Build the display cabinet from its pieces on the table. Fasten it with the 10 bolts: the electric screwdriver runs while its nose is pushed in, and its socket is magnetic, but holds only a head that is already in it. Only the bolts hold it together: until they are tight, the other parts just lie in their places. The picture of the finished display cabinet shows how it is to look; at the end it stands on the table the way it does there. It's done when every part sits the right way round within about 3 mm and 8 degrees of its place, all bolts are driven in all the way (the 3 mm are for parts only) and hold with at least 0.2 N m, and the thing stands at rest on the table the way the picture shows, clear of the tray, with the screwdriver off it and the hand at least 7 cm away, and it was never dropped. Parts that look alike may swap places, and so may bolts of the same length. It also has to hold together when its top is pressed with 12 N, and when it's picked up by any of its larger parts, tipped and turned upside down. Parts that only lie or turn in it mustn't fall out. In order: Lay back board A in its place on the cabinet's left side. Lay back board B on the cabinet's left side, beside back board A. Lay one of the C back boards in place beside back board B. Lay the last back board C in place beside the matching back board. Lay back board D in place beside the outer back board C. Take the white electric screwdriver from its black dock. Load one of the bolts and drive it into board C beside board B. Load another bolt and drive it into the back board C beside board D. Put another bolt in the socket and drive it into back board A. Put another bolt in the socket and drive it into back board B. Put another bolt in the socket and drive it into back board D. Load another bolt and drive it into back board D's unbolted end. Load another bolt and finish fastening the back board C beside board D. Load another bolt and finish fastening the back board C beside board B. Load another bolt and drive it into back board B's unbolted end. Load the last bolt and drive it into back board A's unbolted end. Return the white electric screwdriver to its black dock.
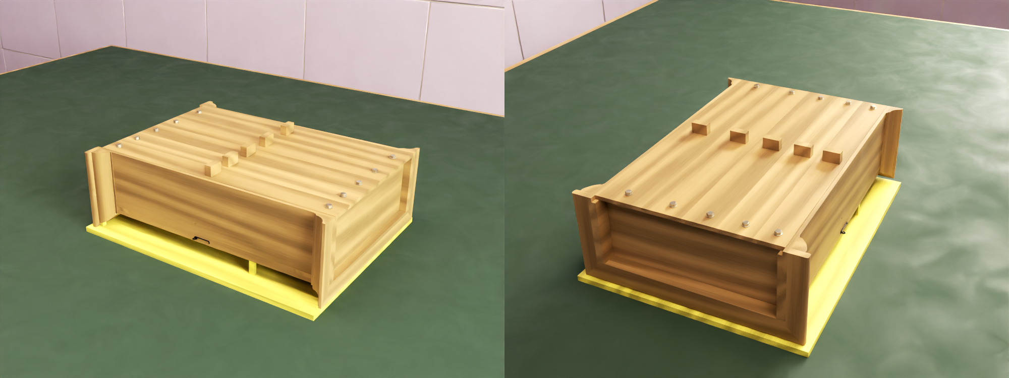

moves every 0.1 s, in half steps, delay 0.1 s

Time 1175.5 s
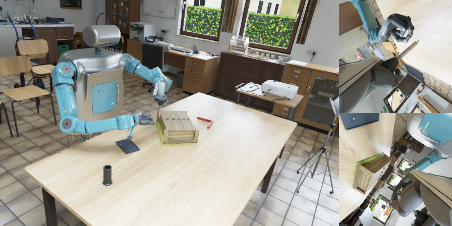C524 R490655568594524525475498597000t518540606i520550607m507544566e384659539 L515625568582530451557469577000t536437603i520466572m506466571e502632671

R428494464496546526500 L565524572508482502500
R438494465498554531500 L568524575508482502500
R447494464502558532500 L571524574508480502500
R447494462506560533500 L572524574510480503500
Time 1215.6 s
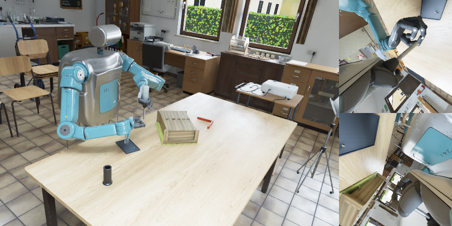C524 R479668587582522553447497585000t518539606i520551607m506545566e383667542 L490635577581528448558473577000t536437603i519466572m505465571e489635682

R499500502500500500500
hold
R500500500
hold
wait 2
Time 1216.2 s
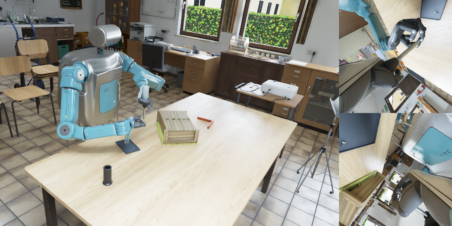C524 R479668587583521552447497585000t518539606i520551607m506545566e383667542 L490635577581528448558473577000t536437603i519466572m505465571e489635682

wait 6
Rt501502500
hold
hold
Rt500502499
hold
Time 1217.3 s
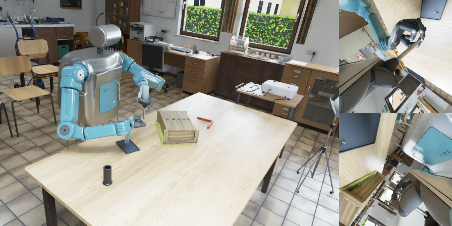C524 R479668587583521552447497585000t518539606i520551608m506545566e383667542 L490635577581528448558473577000t536437603i519466572m505465571e489635682

hold
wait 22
Li503490484
L497502497502508501500
L494512492502528501500
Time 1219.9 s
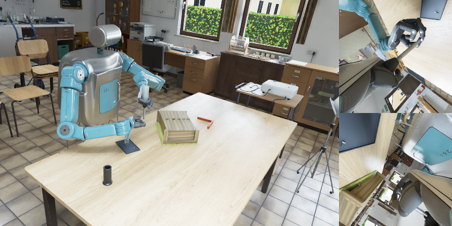C524 R479668587583521552447497585000t518539606i520551608m506545566e383667542 L490635577581528448559473576000t536437603i520466572m506465571e489635683

L495516490499534502500
L497514495499520502500t498497499
L499512497
L500508500
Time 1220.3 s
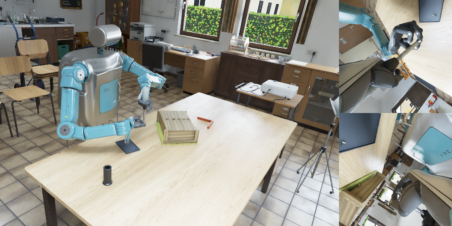C524 R479668587583521552447497585000t518539606i520551608m506545566e383667542 L488638575571528435571473565000t536437603i520466572m506465571e490634687

L502504501501498503500i502490484
L501500503501496503500
L499500502502496501500
L499500502500496500500
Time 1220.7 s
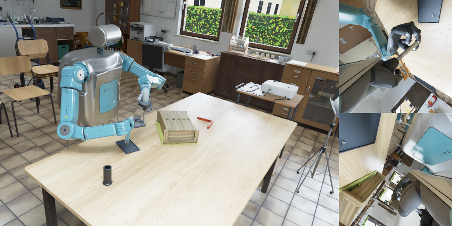C524 R479668587583521552447497585000t518539606i520551608m506545566e383667542 L489639575572528436570473566000t536437603i520466572m506465571e490635687

L499500502500496500500
L501500503502496501500
L502500501
L502500501501496503500
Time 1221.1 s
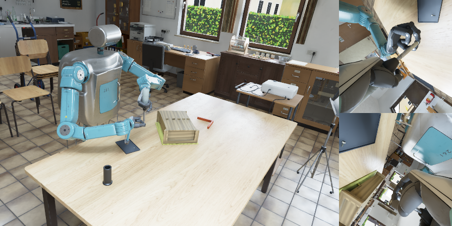C524 R479668587583521552447497585000t518539606i520551608m506545566e383667542 L489639575573528438568473568000t536437603i520466572m506465571e490635687

L500498500
L500492500
L499486502500500500500
L499480502
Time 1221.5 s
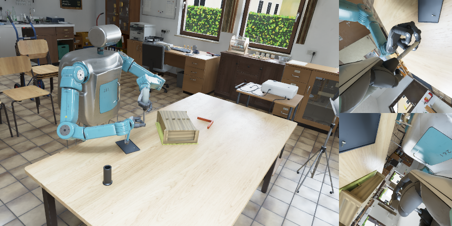C524 R479668587583521552447497585000t518539606i520551608m506545566e383667542 L489639575574529439567473569000t536437603i520466572m506465571e490635686

L499478502
L500480500
L500488500i501490485
hold
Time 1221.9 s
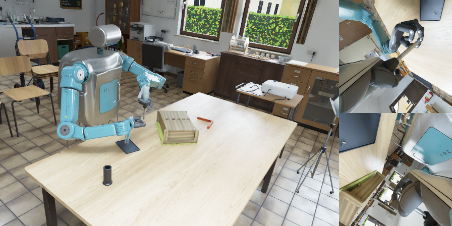C524 R479668587583521552447497585000t518539606i520551608m506545566e383667542 L489635576574528439567473569000t536437603i520466572m506465571e491633685

hold
L499498502t498497498
hold
L500498500t498496498
Lt498496498
Lt497495498i502490484
hold
Lt497495497
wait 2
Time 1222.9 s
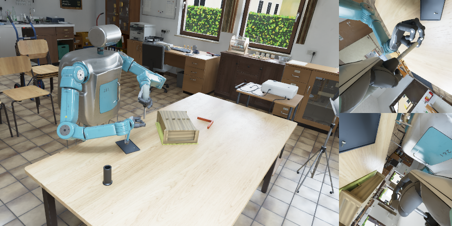C524 R479668587583521552447497585000t518539606i520551608m506545566e383667542 L489634576574528439567473569000t535436602i519465572m505465571e491633685

Lt497494497
hold
Li503490485m500492484
Lt497494496
Lt497495497
Lt499498499
hold
Lt499499499
Li502490484
hold
hold
hold
hold
hold
Lm501492485
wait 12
Lm501492484
hold
hold
hold
hold
hold
L498506499502504501500
L498516499502506501500
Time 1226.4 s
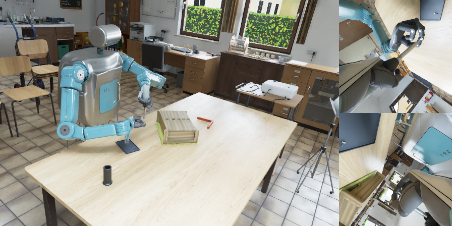C524 R479668587583521552447497585000t518539606i520551608m506545566e383667542 L489634576574528439567473569000t536437602i520466572m506465571e491633686

L498520499499506502500
L498518499499504502500
Rt499502499 L498512499
L499506502502498501500
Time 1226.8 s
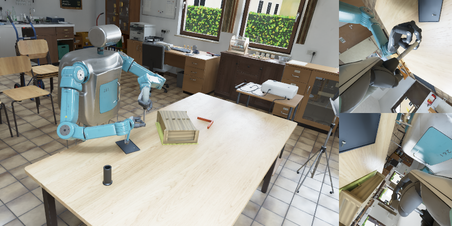C524 R479668587583521552447497585000t518539606i520551608m506545566e383667542 L489639575572528436570473567000t536437602i520466572m506465571e490635687

L499502502502496501500
Ri500497498 L499500502501496503500
L499500502501496503500
L499498502502496501500
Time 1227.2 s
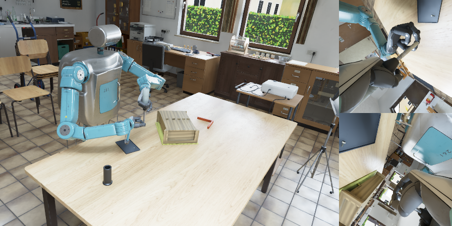C524 R479668587582521552447497585000t517539606i519552608m506545566e383667542 L489639576573528438568473568000t536437602i520466572m506465571e490636687

L502498501
L502500501500496500500
hold
L499500502502498501500
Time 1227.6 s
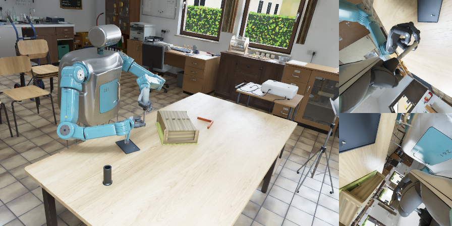C524 R479668587583521552447497585000t517539606i519551608m506545566e383667542 L489639576575528440566473570000t536437602i520466572m506465571e489636686

Rt501502499 L499494502502498501500
L498488499m500492484
L498482499
L498480499
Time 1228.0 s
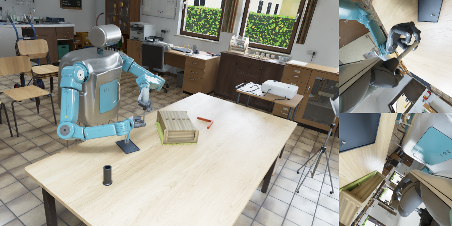C524 R479668587583521552447497585000t518539606i519551608m506545566e383667542 L489638576576528441565472571000t536437602i520466572m505465570e490635685

L500480500
L500482500
hold
L500496500
